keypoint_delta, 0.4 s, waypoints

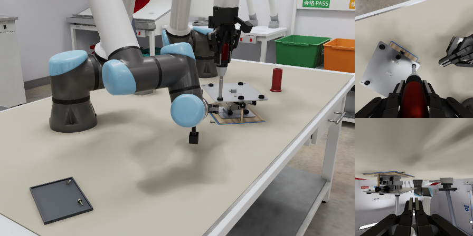R 65 350 1049, 15 28 95, -99 0 16, 3. L 142 214 1145, -1 100 2, -74 1 -67, 38. Camera 433, 0 34 94, 100 0 0

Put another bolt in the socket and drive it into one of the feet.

R500500500495500500504500498 L499504500510500507495499494
